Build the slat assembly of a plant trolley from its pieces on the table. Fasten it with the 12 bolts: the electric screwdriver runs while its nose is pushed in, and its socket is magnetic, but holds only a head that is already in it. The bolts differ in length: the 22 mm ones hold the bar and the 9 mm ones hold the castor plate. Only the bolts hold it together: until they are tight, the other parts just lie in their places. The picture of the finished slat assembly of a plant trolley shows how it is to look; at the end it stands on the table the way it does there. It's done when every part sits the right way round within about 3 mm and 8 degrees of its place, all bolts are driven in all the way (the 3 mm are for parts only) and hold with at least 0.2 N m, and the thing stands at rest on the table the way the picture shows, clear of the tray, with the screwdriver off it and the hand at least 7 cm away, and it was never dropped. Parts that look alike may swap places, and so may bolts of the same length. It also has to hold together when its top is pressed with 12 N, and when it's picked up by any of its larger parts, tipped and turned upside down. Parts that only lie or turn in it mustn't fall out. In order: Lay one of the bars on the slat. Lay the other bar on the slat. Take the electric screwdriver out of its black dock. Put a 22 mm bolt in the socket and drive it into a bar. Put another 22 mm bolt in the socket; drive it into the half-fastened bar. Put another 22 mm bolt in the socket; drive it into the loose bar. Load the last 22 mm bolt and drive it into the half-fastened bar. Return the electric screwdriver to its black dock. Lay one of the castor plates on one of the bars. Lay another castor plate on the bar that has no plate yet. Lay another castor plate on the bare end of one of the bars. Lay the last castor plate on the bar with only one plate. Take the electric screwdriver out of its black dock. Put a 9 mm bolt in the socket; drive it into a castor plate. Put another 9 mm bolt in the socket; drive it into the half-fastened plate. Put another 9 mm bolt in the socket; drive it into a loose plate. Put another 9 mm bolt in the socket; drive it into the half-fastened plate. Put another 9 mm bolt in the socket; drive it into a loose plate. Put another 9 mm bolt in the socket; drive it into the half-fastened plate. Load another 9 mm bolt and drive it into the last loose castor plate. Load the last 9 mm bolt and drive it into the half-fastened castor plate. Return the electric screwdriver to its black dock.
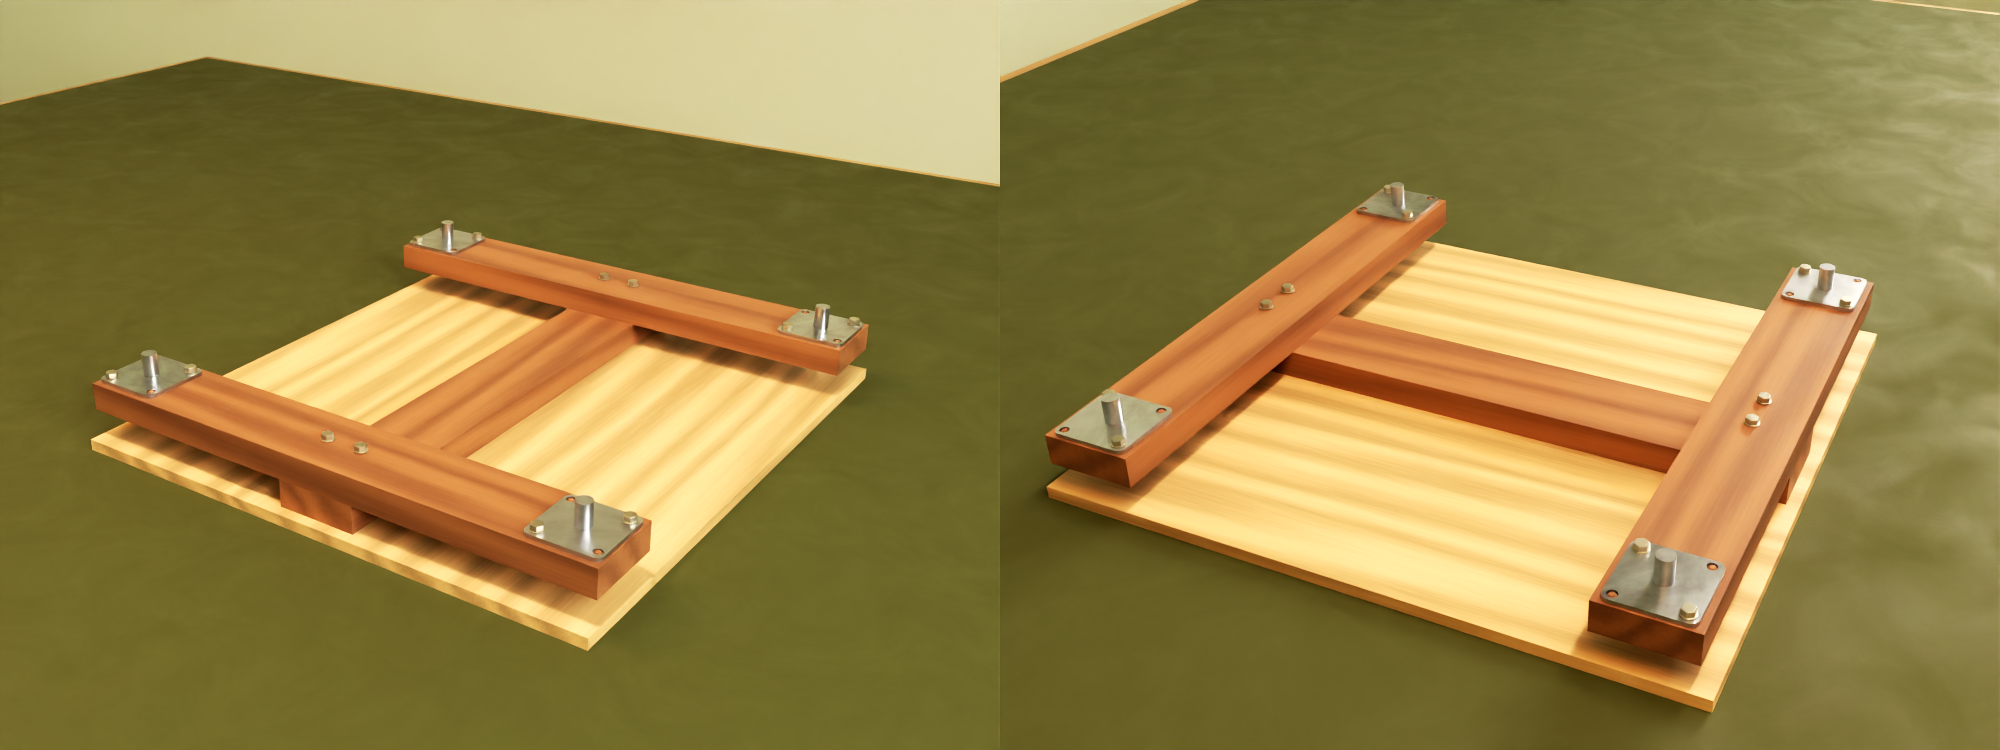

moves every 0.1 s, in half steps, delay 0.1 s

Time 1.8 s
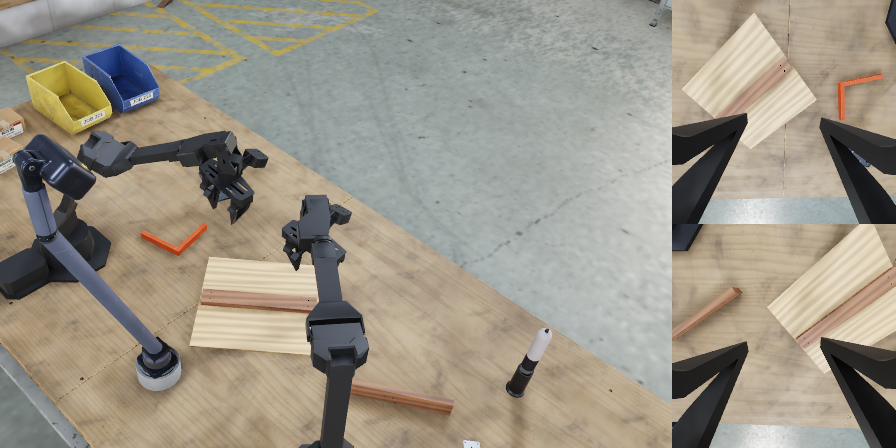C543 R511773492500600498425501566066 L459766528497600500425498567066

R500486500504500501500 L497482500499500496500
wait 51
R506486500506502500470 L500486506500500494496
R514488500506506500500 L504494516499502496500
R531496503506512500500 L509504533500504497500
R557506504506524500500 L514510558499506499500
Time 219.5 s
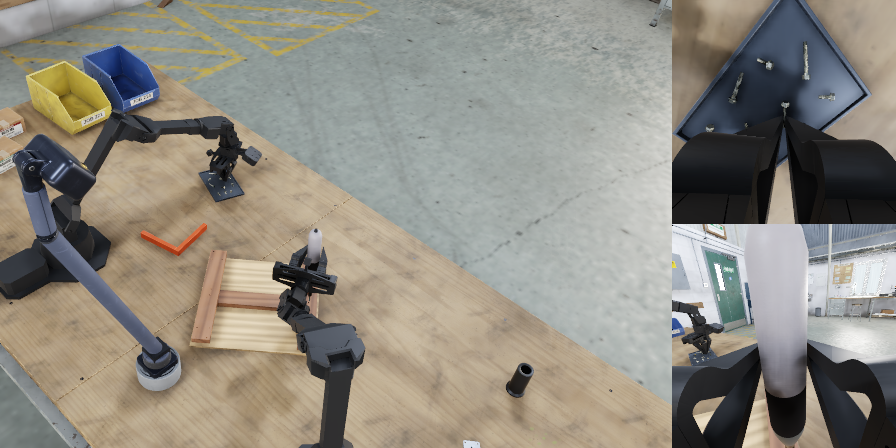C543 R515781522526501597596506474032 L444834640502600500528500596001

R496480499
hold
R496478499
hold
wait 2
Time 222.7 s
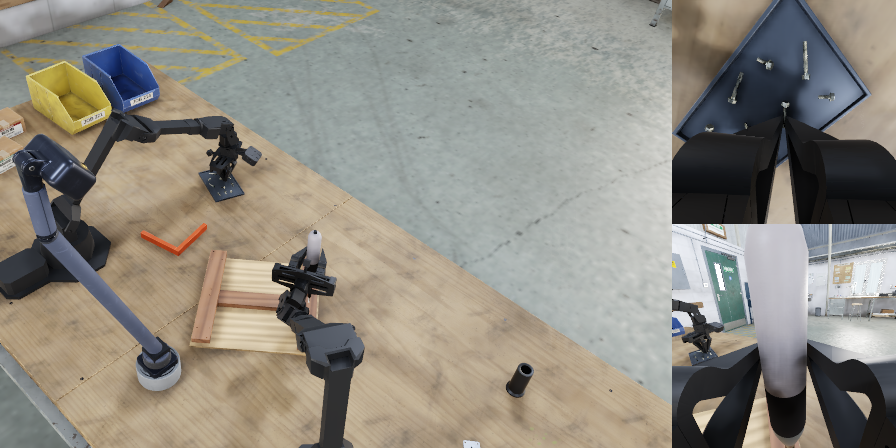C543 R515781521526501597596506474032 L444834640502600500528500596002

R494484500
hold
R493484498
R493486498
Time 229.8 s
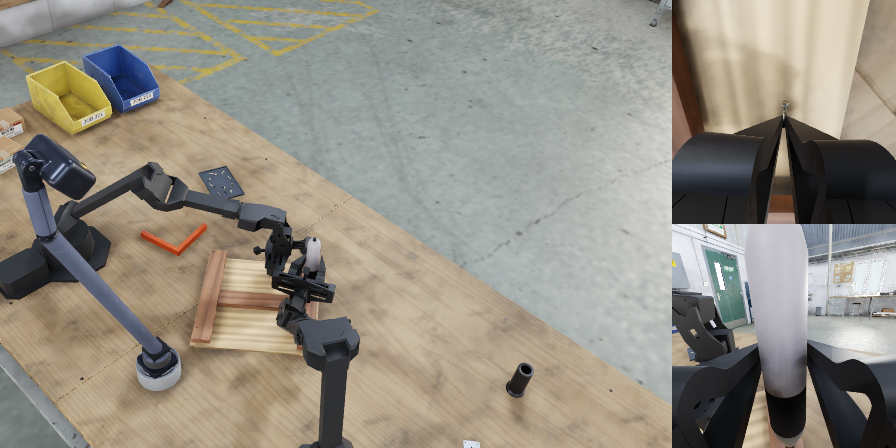C543 R515788522526500597596506474032 L490834542500600499502501600002

R504516499
hold
R503516497
hold
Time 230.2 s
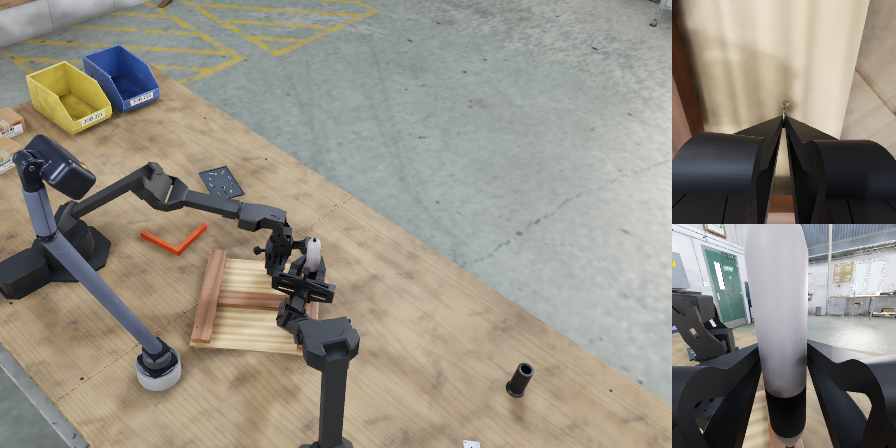C543 R515788522526500597596506474032 L490834542500600499502501600002

hold
R503516497
hold
hold
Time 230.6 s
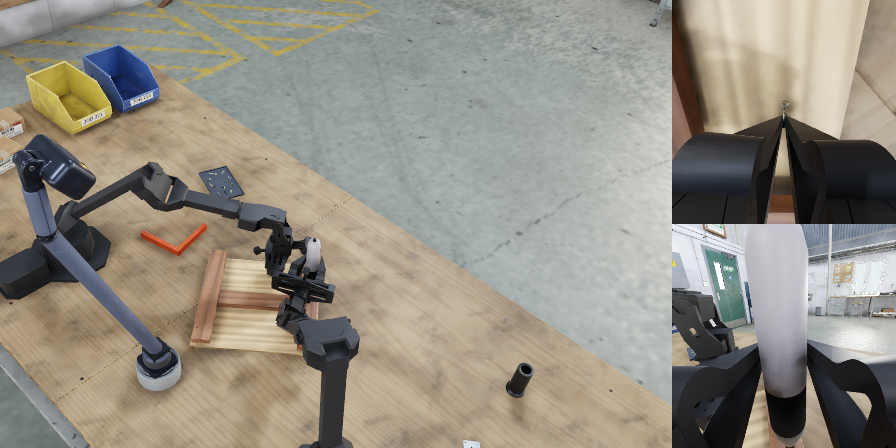C543 R515788522526500597596506474032 L490834542500600499502501600002

hold
hold
hold
R503516497
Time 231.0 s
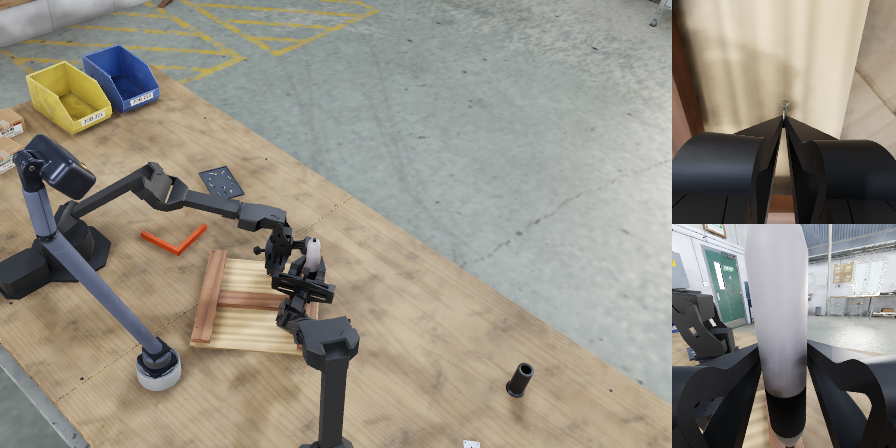C543 R515788522526500597596506474032 L490834542500600499502501600002

hold
hold
hold
hold
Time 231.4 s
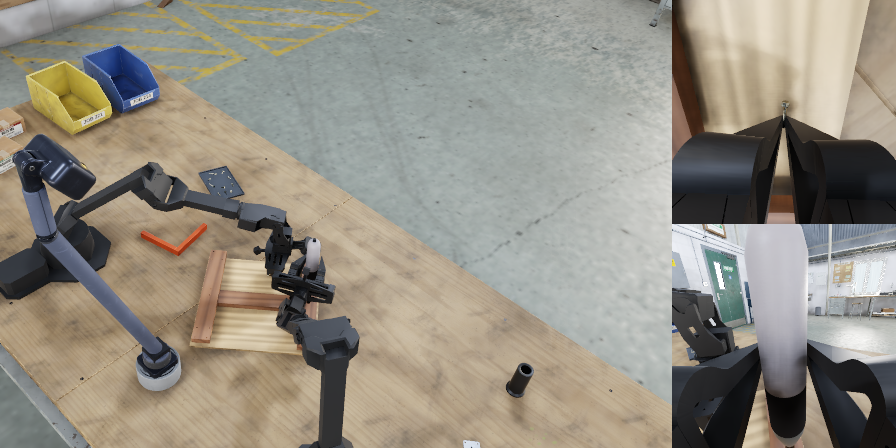C543 R515789522526500597596506474032 L490834542499600499502501600002

hold
hold
hold
hold
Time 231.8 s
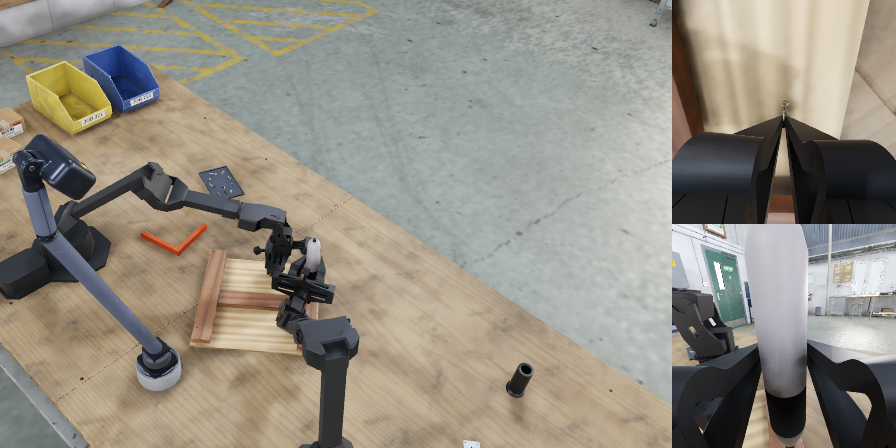C543 R515789522526500597596506474032 L490834542499600499502501600002

hold
R503506497497502500500
R503490497500502500500
R503476497504502501500
R503466500506500500500
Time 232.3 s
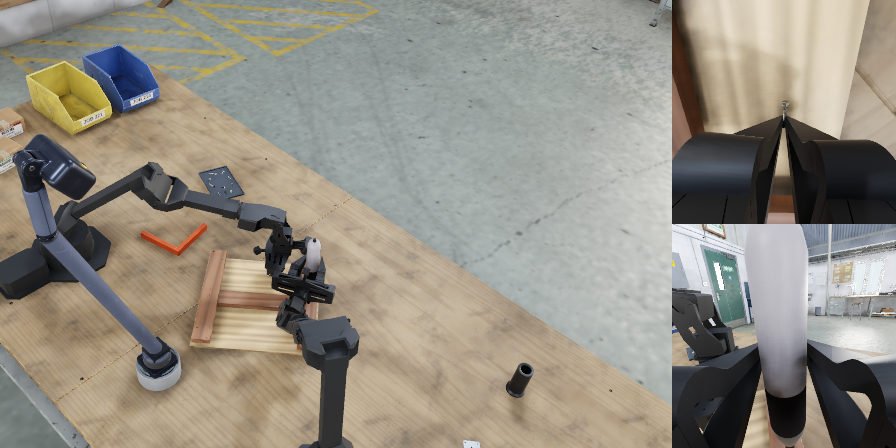C543 R515788522526500596596506474032 L490834542499600499502501600002

R501468501506500500500
R501480504504500499500
R501492504501500499500
R503506500499500499500
